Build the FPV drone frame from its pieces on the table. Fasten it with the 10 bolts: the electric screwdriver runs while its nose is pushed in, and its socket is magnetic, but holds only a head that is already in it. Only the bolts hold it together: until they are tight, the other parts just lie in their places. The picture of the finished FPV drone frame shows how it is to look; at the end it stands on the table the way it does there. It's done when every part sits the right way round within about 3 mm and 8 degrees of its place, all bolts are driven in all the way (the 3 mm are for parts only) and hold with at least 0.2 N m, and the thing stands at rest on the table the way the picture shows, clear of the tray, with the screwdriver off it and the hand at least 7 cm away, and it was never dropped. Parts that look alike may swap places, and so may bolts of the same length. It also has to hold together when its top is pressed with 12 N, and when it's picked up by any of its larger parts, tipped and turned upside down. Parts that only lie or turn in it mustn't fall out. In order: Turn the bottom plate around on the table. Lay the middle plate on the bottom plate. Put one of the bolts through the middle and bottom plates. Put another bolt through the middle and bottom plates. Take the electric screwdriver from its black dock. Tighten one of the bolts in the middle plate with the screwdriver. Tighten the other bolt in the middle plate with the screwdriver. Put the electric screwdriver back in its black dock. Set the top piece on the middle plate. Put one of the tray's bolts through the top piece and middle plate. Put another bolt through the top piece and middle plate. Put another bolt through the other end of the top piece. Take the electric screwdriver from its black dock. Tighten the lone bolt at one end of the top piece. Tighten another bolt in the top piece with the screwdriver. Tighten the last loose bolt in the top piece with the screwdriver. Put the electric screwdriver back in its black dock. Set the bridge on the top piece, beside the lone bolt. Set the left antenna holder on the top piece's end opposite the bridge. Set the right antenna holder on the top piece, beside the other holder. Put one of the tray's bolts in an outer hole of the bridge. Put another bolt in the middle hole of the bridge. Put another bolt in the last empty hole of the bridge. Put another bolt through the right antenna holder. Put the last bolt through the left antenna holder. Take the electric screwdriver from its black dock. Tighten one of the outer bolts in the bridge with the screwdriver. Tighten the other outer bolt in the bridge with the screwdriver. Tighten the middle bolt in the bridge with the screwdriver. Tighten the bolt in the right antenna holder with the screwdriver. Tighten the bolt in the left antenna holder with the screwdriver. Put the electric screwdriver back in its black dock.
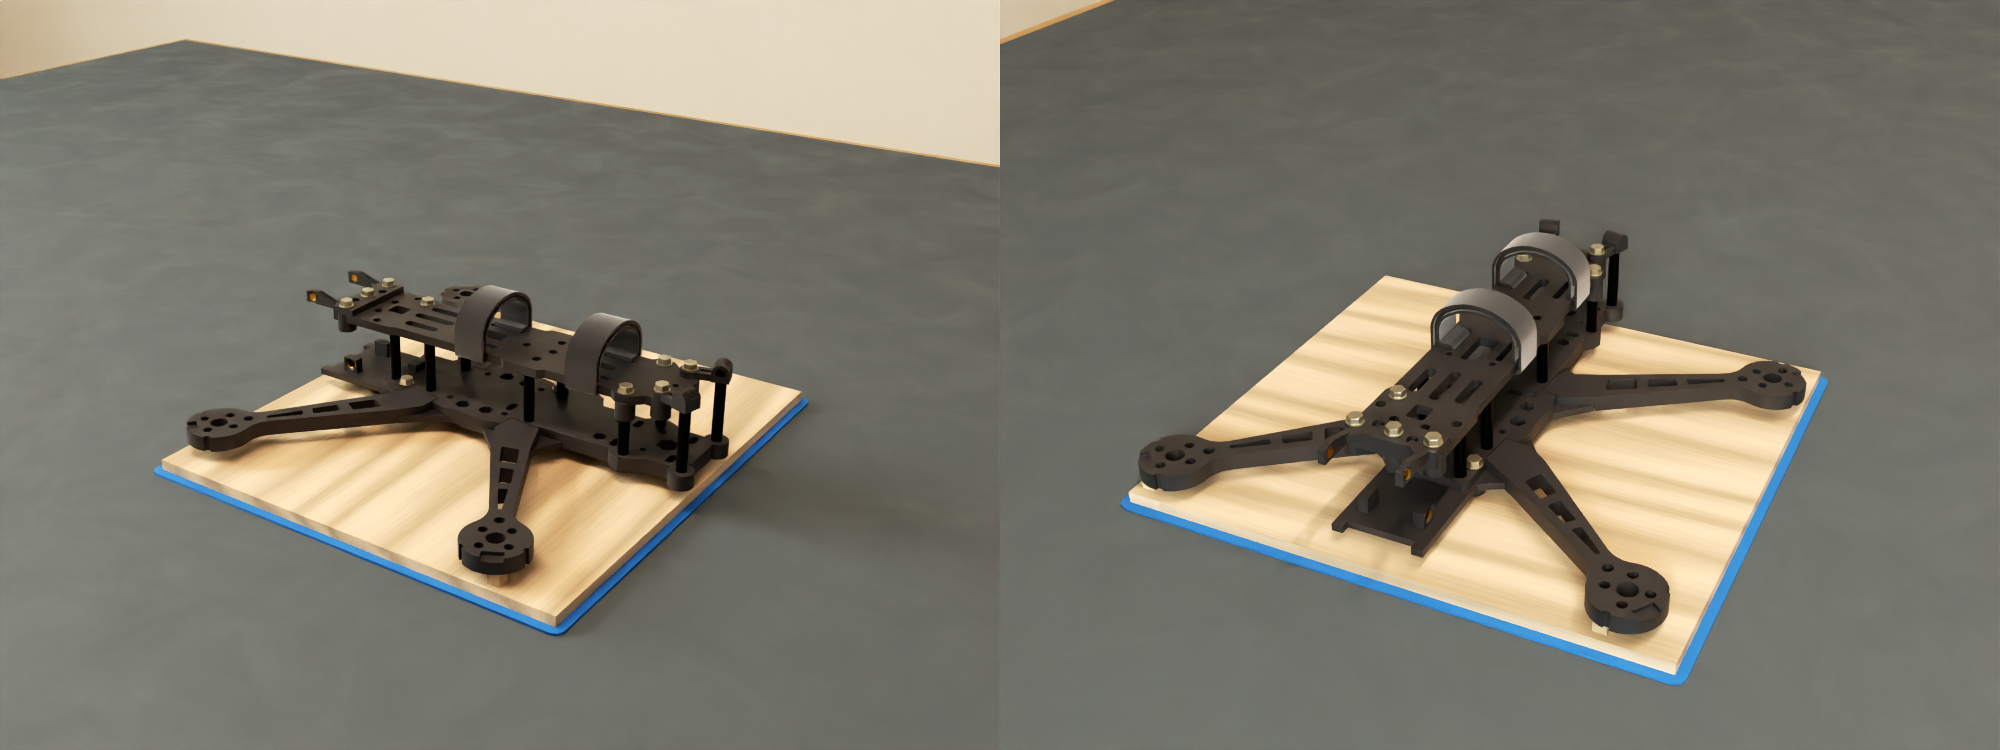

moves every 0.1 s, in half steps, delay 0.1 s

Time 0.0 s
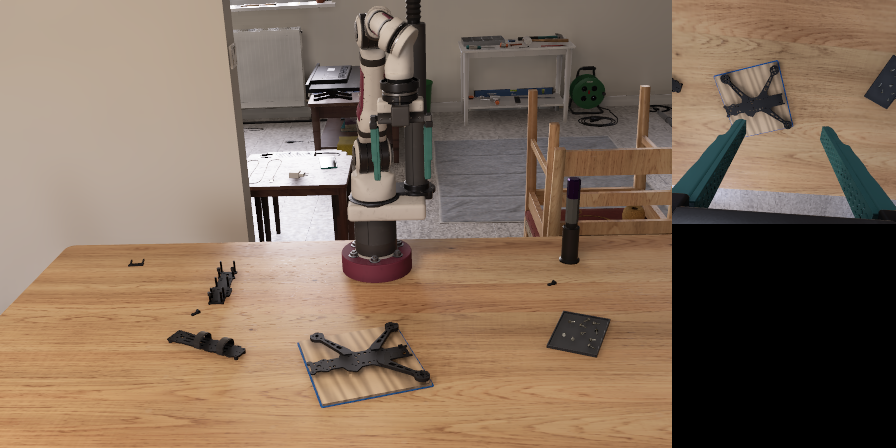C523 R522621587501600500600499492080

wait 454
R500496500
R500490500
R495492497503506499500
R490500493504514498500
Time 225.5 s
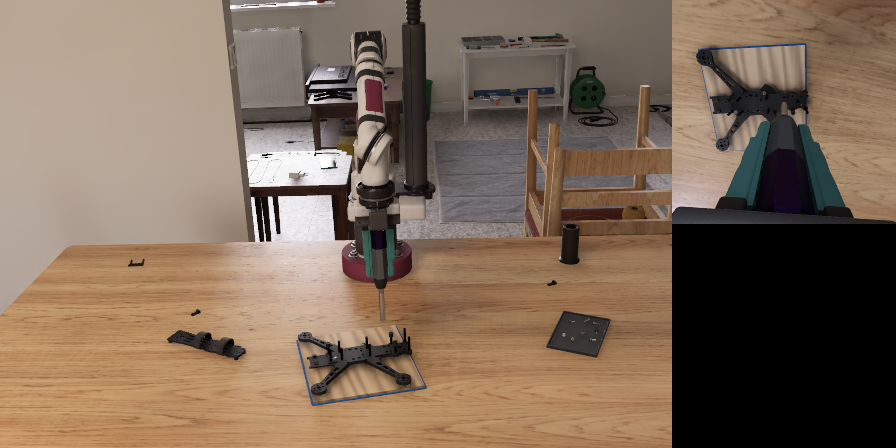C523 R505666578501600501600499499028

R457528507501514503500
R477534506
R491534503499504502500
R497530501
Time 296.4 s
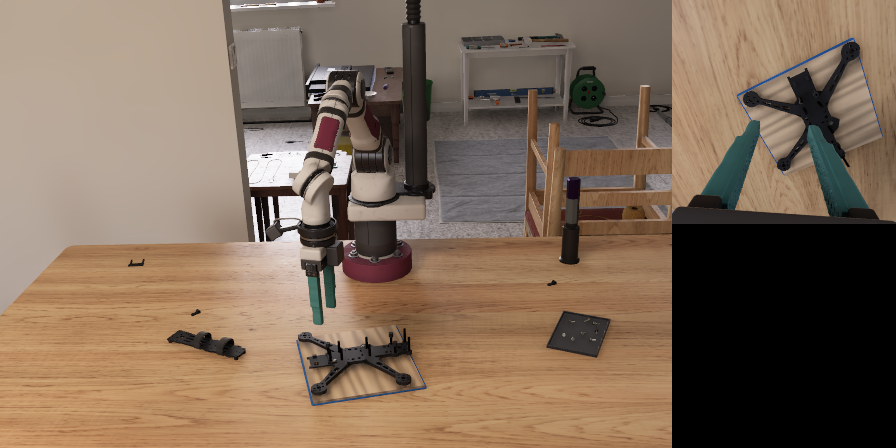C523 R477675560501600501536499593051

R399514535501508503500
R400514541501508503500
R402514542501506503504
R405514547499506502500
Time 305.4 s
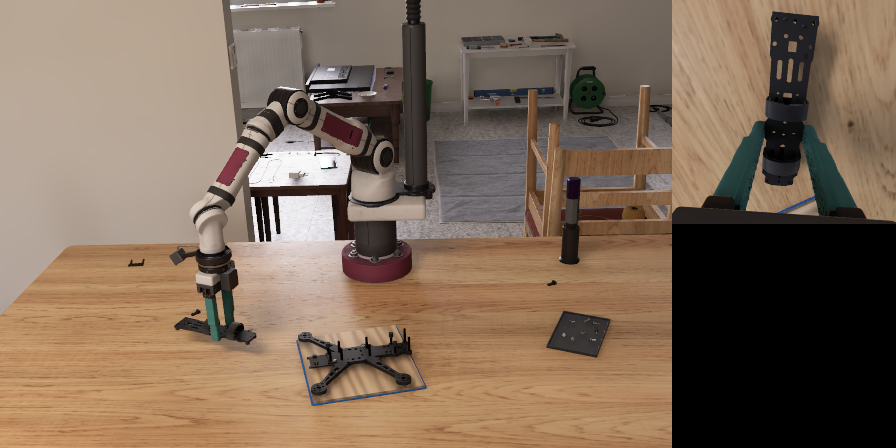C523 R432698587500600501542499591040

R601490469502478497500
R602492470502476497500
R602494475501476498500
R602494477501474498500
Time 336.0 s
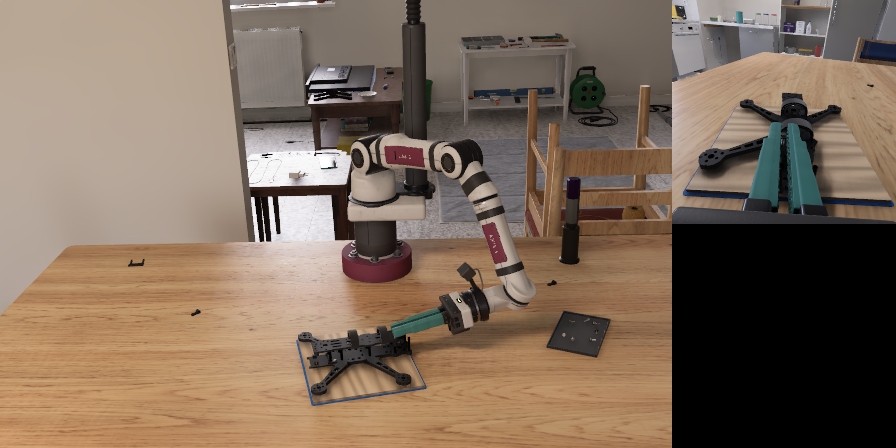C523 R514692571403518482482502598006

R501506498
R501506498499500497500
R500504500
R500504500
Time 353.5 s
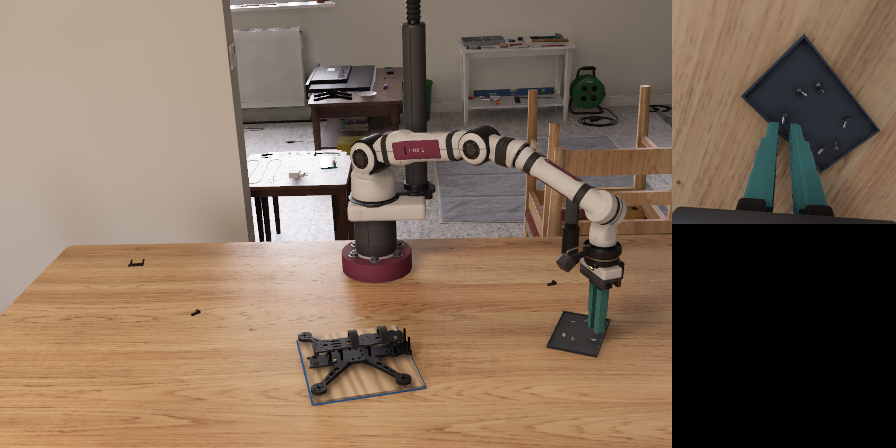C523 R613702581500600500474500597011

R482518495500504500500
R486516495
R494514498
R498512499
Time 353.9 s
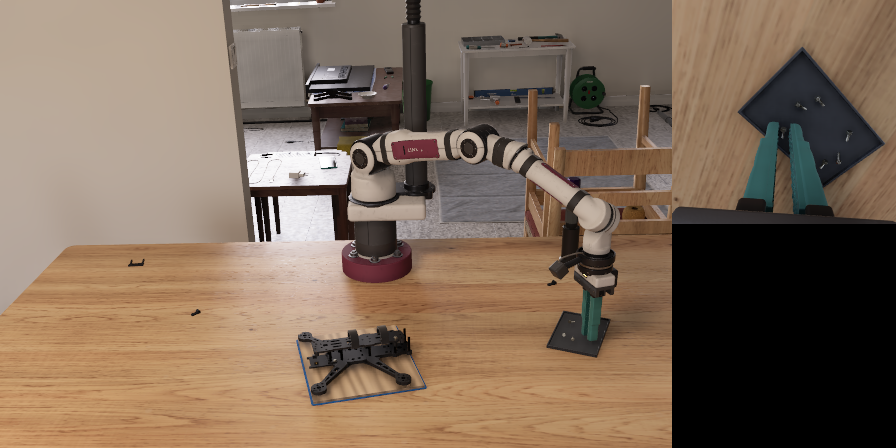C523 R610706579500600500476500597011

R500512500
R500510500
R500506500500500500489
hold
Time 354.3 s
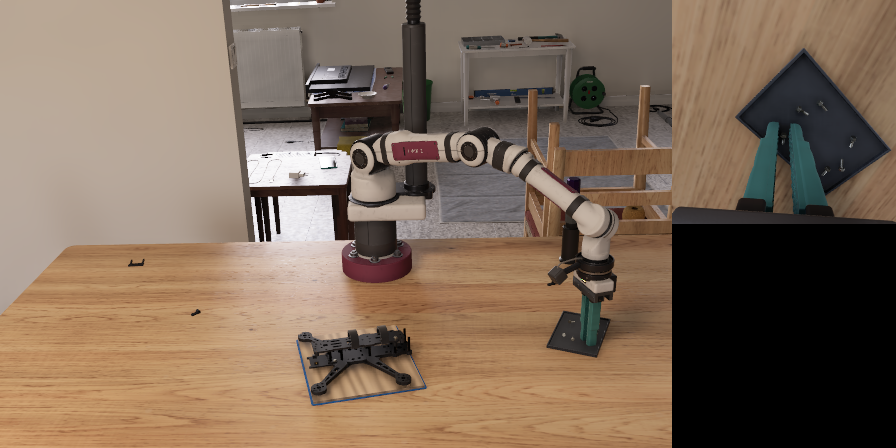C523 R610708579500600500476500597011

hold
hold
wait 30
R499500502
R499492502
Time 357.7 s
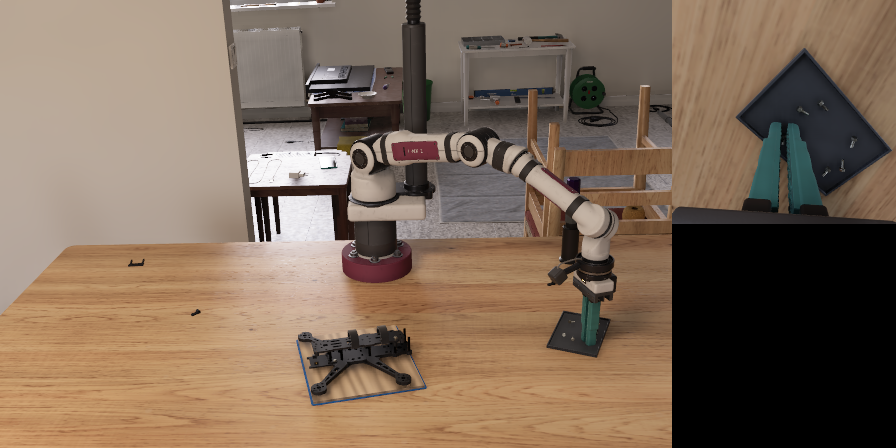C523 R610708579500600500476500597006

R497482501499500502500
R486470495498500506500
R471464493498502511500
R450464488496506517500
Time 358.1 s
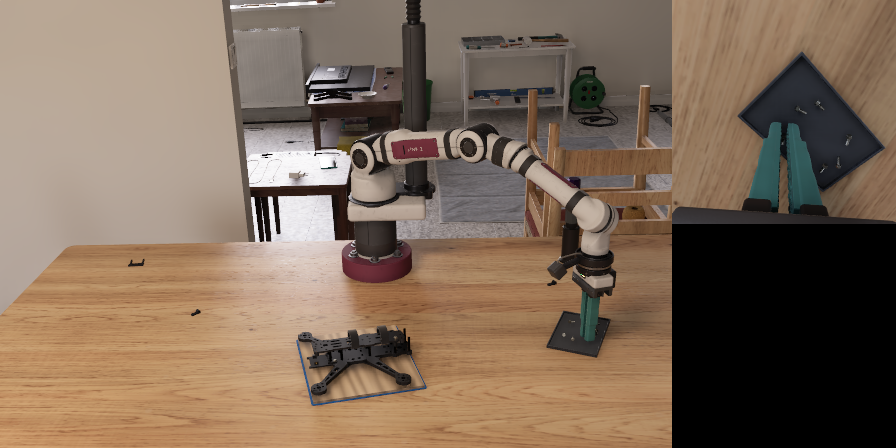C523 R608703579497600499476500597006

R434468484494508523500
R415478483493510532500
R400486483493510536500
R395488484491510538500
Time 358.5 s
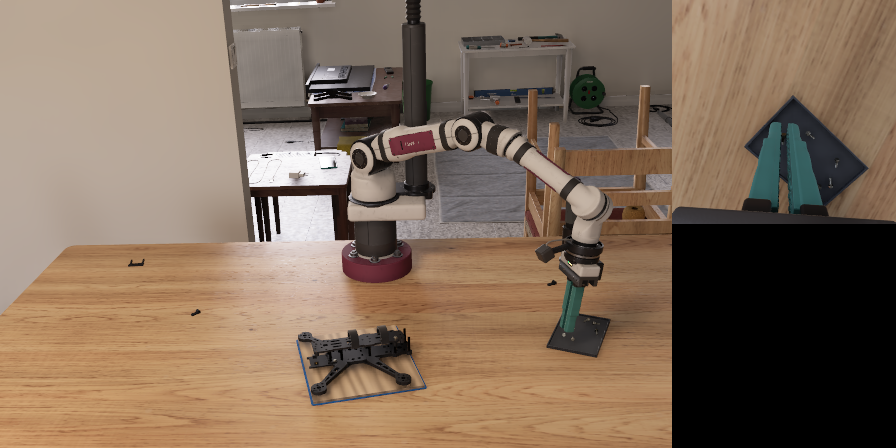C523 R593698576480598496482501598006

R394488486490510539500
R394486489491510542500
R394486493491508542500
R396488497490508544500
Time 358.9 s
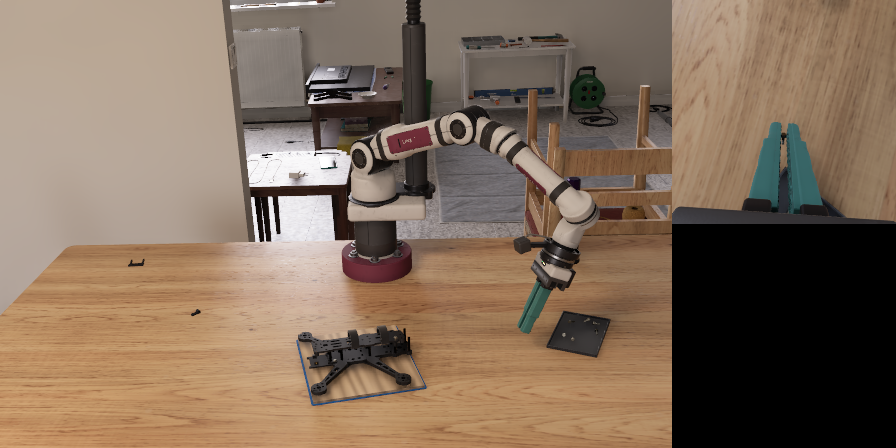C523 R574696573458590492488503599006

R396488500491506545500
R396488504493504546500
R396486507493504546500
R395486509492502548500
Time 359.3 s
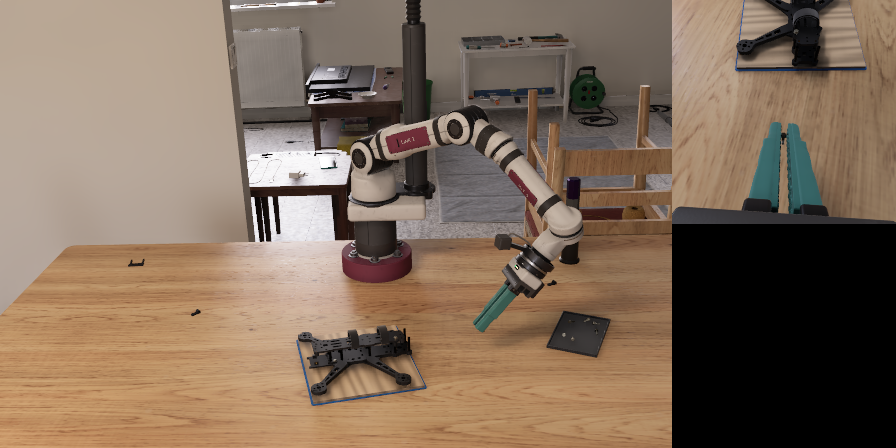C523 R552693573432573490490505599006

R396486512494500549500
R397488517495496550500
R401490518496496548500
R411494517500494543500
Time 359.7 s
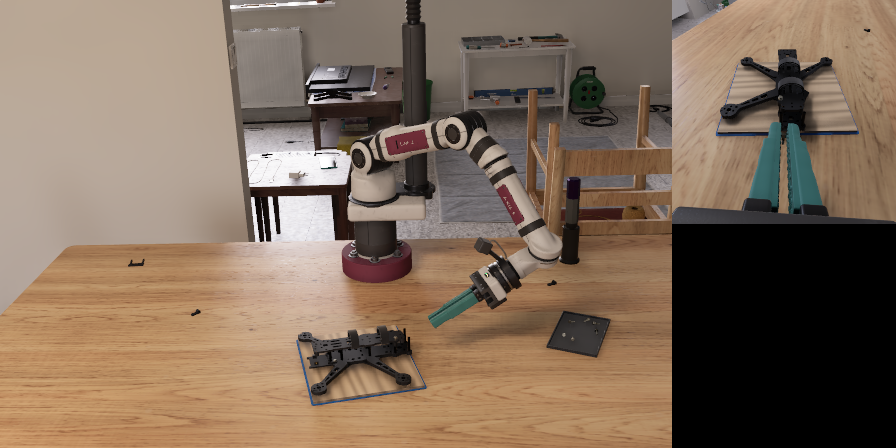C523 R530690576412546487488506599006

R427498516500494536500
R448506513499494526500
R467510509500496517500
R485512504
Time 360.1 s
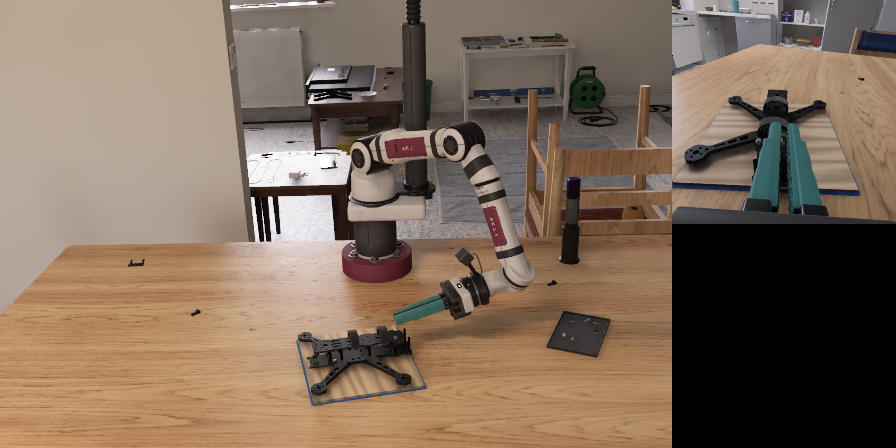C523 R514691579404521482482503598006

R494508501501500503500
R500504500
hold
hold
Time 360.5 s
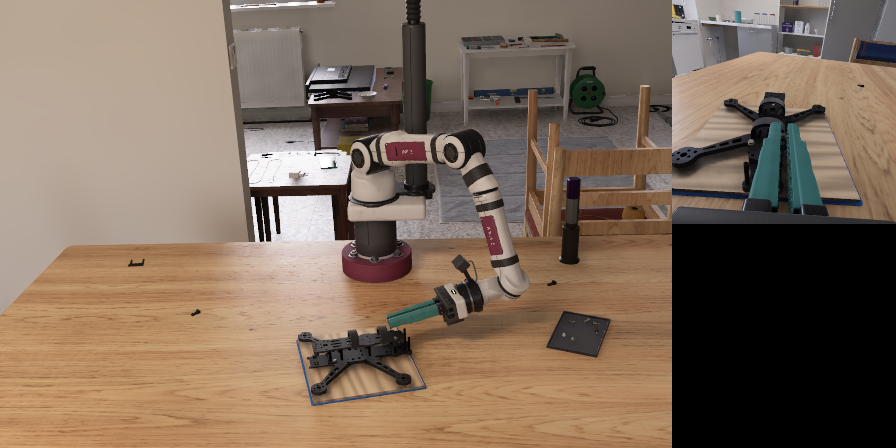C523 R513692580403518482482502598006

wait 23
R498502499
R498506499498502496500
R498506499
R498506499
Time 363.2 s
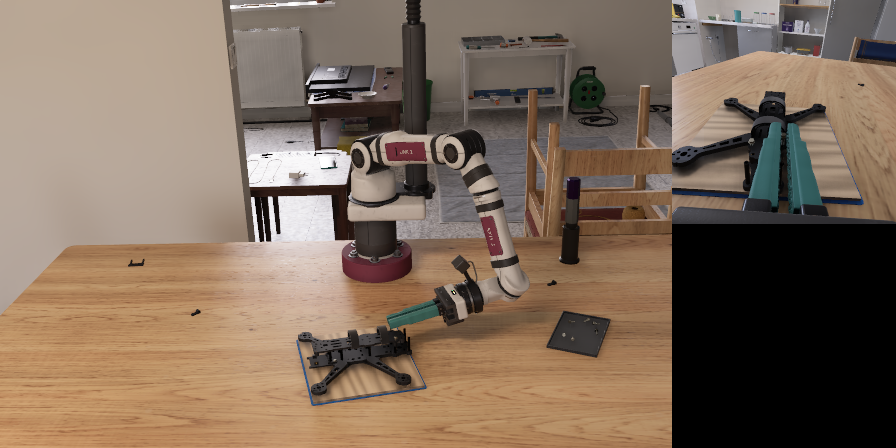C523 R512693580404520483483503598006

hold
R500504500
hold
hold
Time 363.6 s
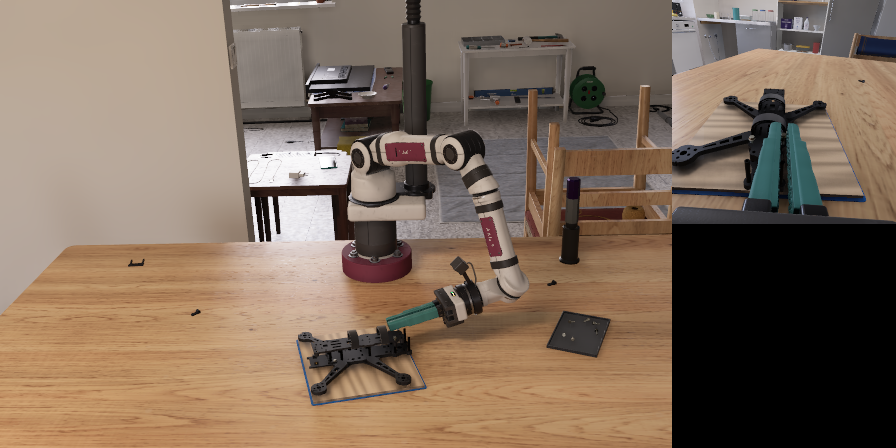C523 R512694580404520483483503598006

hold
hold
hold
hold
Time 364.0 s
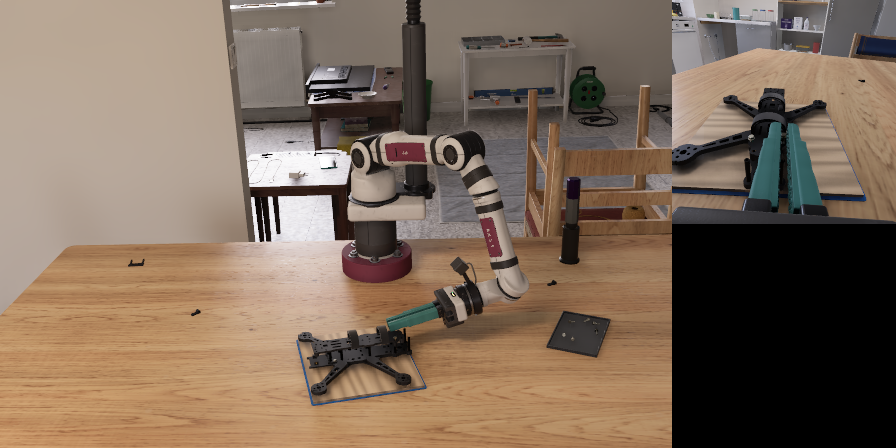C523 R512694580404520483483503598006

hold
hold
R500502500
R500504500
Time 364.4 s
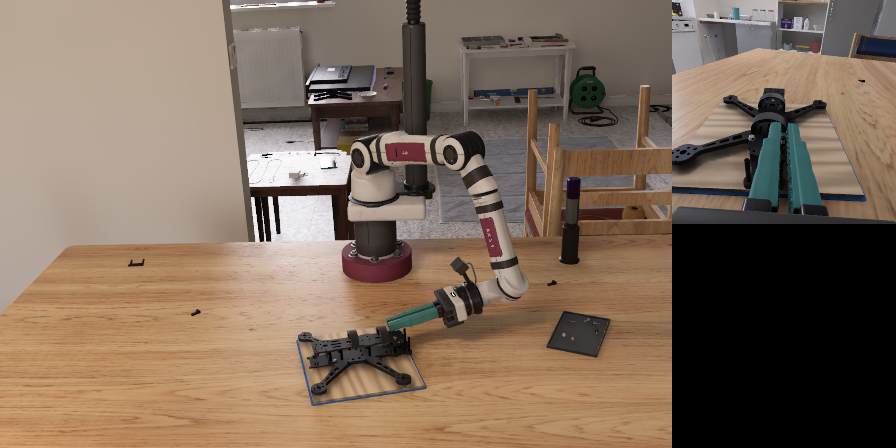C523 R512694580404520483483503598006

R500504500
R500504500500500500514
R500502500500500500504
hold
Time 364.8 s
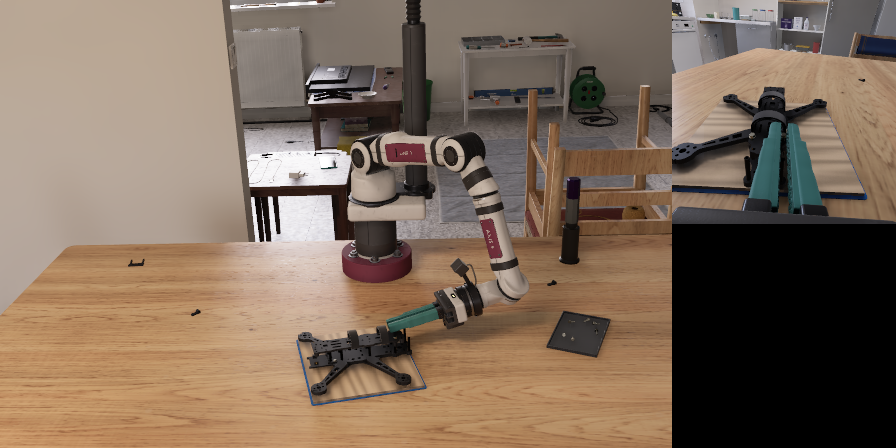C523 R512694580404520483483503598007

R500496500
R500490500
R504482501
R506476502
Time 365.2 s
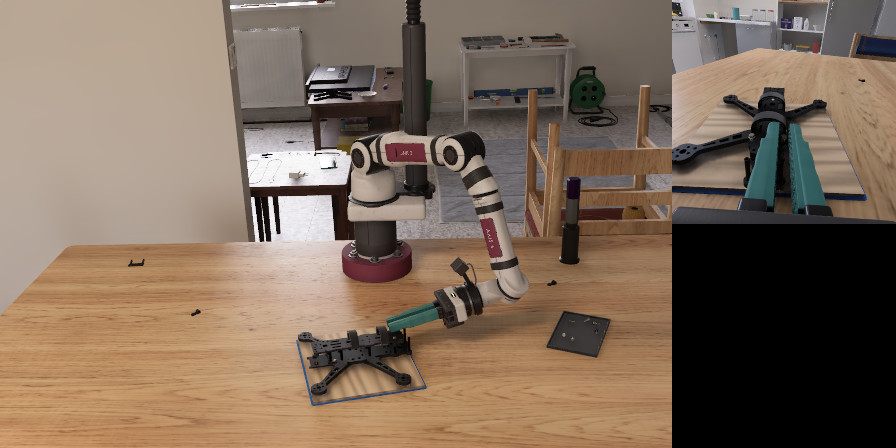C523 R512693580404520483483503598010

R506478502
R504484501
R503490499
hold
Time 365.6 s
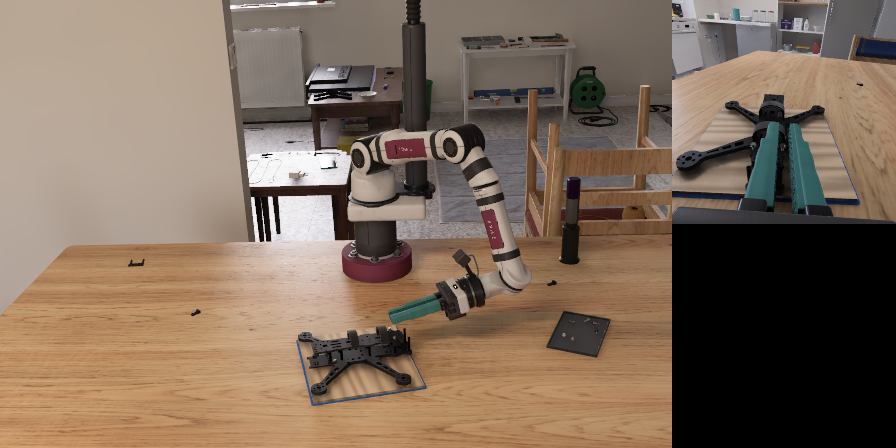C523 R514689580404520482483503598010

hold
hold
hold
hold
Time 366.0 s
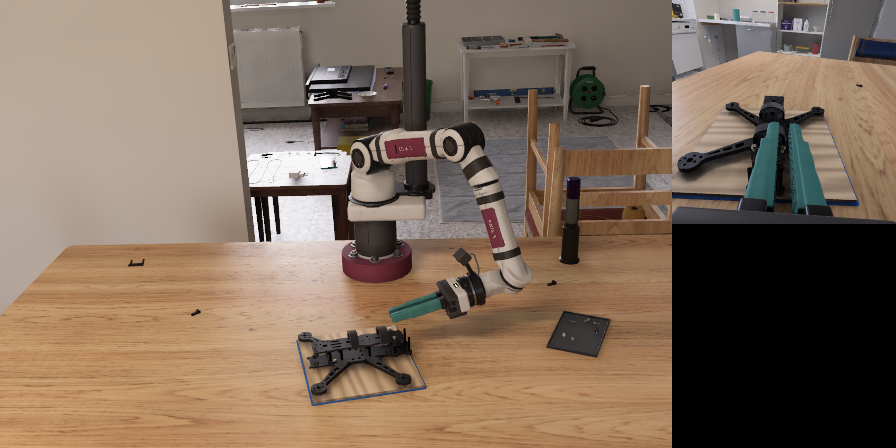C523 R514689580404520483483503598010

hold
hold
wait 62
R502500501
R506496499501500498500
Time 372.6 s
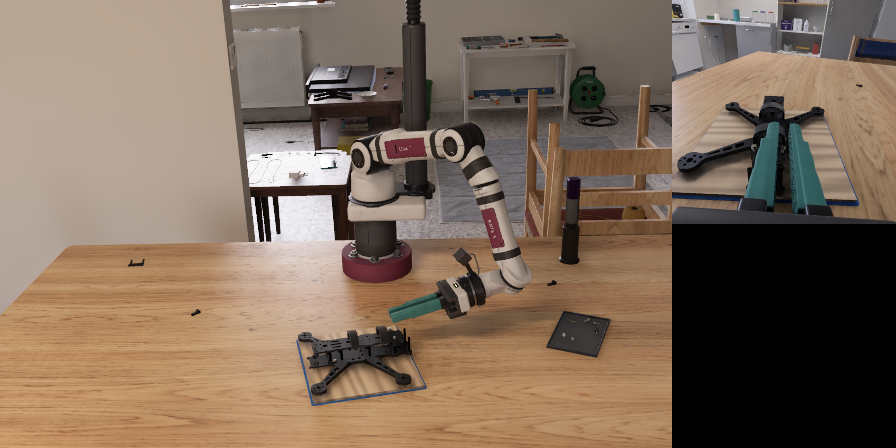C523 R514689580404520483483503598010

R514494497504500493500
R529494496512500486500
R548496494519498479500
R567500490525496471500
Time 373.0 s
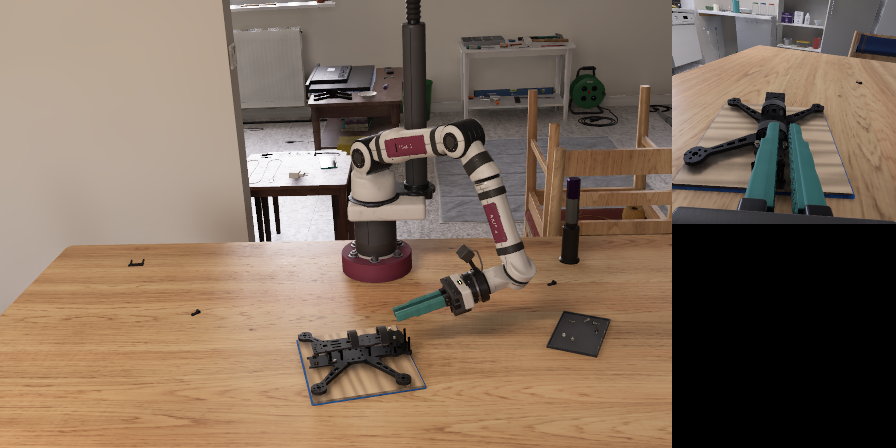C523 R518688579405528484483498598010

R584504487530492462500
R594508489535488459500
R599510492537484455500
R601510493536478454500
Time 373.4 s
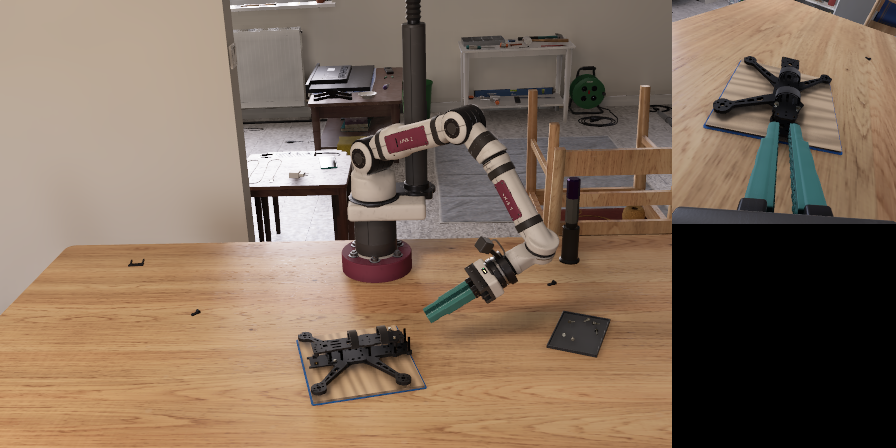C523 R536689577417555487474482595010

R602512496533474455500
R601512501532470456500
R600512502531468458500
R600510505528466459500
